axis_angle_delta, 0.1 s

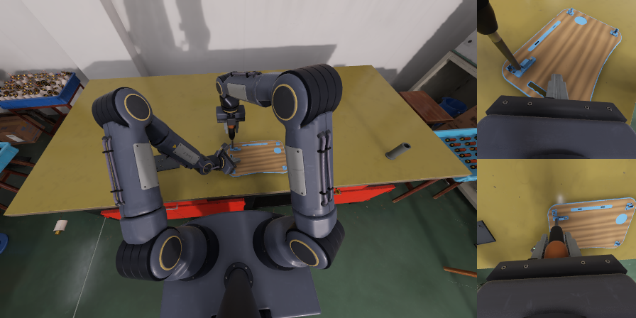R 519 -17 170, 0 0 -100, 0 -100 0, 34. L 442 -38 26, 39 -67 -63, -86 -50 0, 0. Base. Camera 40 -6 719, 51 -5 -86, -9 -100 0

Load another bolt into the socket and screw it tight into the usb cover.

right position: 0.0 0.0 -0.1; rotation: -0.68 -0.58 -0.45 0.1; gripper: 2.4
left position: -0.1 0.0 -0.4; rotation: 0.65 0.76 -0.03 0.6; gripper: 0.4
base: 0.0 0.0 0.0
